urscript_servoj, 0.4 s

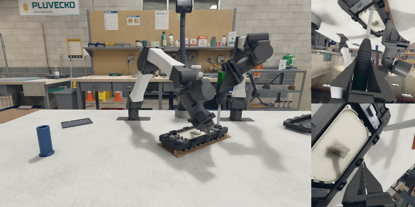R joints 34 37 77 45 66 37, 399 43 55, 4 52 -85, -5 85 52, 3. L joints 14 -4 99 72 33 -80, 313 111 210, -9 -85 -52, 98 -16 9, 35. Camera 1019 -143 312, -97 -3 -22, -3 100 0
servoj([0.5978, 0.6450, 1.3402, 0.7892, 1.1543, 0.6414]) # right
rq_move(245) # right
servoj([0.2502, -0.0668, 1.7200, 1.2501, 0.5674, -1.3971]) # left
rq_move(135) # left

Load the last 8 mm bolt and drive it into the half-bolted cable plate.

rq_move(243) # right
rq_move(171) # left
